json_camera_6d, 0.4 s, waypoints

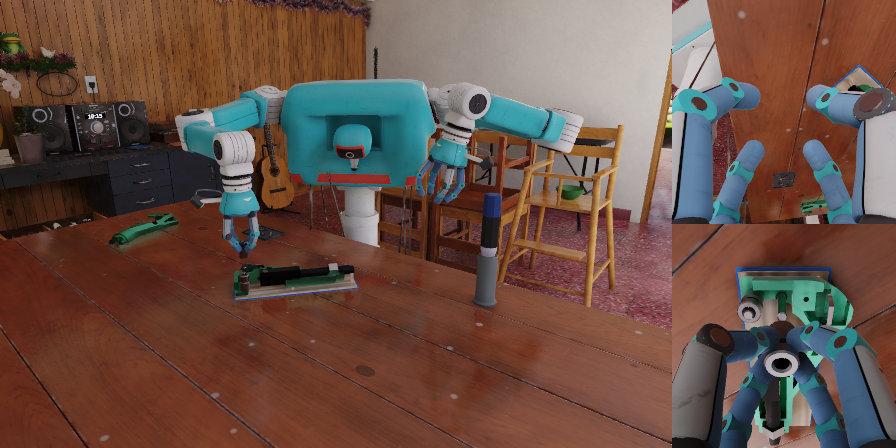R -206 47 1022, 3 95 30, 57 -26 78, 13, tips 0 -14 122, 12 0 123, 0 13 122, -14 0 123. L 224 -68 1052, -26 90 35, 8 38 -92, 45, tips 0 29 124, 30 0 123, 0 -30 123, -29 0 123. Base. Camera 1216, -2 -95 -30
{"right": {"position": [-0.206, 0.047, 1.022], "rotation": [-0.822, -0.148, 0.549, 0.568, -0.260, 0.780], "gripper": 0.013, "thumb": [0.000, -0.014, 0.122], "index": [0.012, 0.000, 0.123], "middle": [0.000, 0.013, 0.122], "ring": [-0.014, 0.000, 0.123]}, "left": {"position": [0.224, -0.068, 1.052], "rotation": [0.963, 0.213, 0.168, 0.077, 0.381, -0.921], "gripper": 0.045, "thumb": [0.000, 0.029, 0.124], "index": [0.030, 0.000, 0.123], "middle": [0.000, -0.030, 0.123], "ring": [-0.029, 0.000, 0.123]}, "base": [0.000, 0.000, 0.000]}

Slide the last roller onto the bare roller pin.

{"right": {"position": [-0.206, 0.055, 1.025], "rotation": [-0.822, -0.143, 0.551, 0.568, -0.287, 0.772], "gripper": 0.000, "thumb": [0.000, -0.007, 0.119], "index": [0.004, -0.001, 0.119], "middle": [-0.002, 0.002, 0.116], "ring": [-0.003, -0.001, 0.118]}, "left": {"position": [0.224, -0.068, 1.052], "rotation": [0.962, 0.212, 0.170, 0.079, 0.382, -0.921], "gripper": 0.045, "thumb": [0.000, 0.028, 0.123], "index": [0.029, 0.000, 0.123], "middle": [0.000, -0.029, 0.123], "ring": [-0.029, 0.000, 0.123]}, "base": [0.000, 0.000, 0.001]}
